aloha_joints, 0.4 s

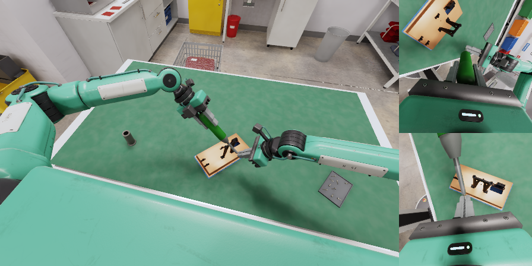R joints 73 48 -105 119 -113 36 -2, 469 -75 172, 12 58 -80, 98 -21 0, 2. L joints 66 47 -76 112 104 -58 51, 496 66 299, -13 -69 -71, 0 -72 70, 33. Torso joints 752. Base. Camera 126 17 772, 56 13 -82, 23 -97 0
[1.151, 0.823, -1.326, 1.960, 1.820, -1.019, 0.897, 0.30, 1.266, 0.831, -1.828, 2.070, -1.975, 0.624, -0.041, 0.02, 0.752, 0.000, 0.000, 0.000]

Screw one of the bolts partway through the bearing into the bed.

[1.148, 0.821, -1.328, 1.961, 1.819, -1.014, 0.897, 0.21, 1.264, 0.826, -1.824, 2.068, -1.978, 0.621, -0.037, 0.00, 0.752, 0.000, 0.000, 0.000]
